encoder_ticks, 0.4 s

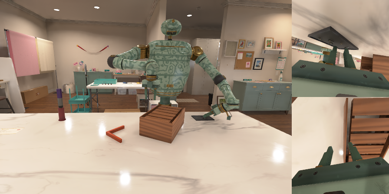R joints 71 48 -83 116 104 -105 -60, 399 -201 187, 0 0 -100, 34 94 0, 48. L joints 36 35 -50 60 135 -119 94, 342 241 33, -56 -56 -61, 70 -71 1, 22. Torso joints 390. Base. Camera 1358 -336 417, -97 11 -23, 10 99 2
2853,2595,1105,3364,3234,850,1368,48,2458,2451,1475,2728,3587,689,3114,22,390,0,0,2048

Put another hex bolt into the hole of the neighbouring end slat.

2853,2595,1105,3364,3234,850,1368,48,2457,2444,1476,2712,3580,691,3102,12,390,0,0,2048
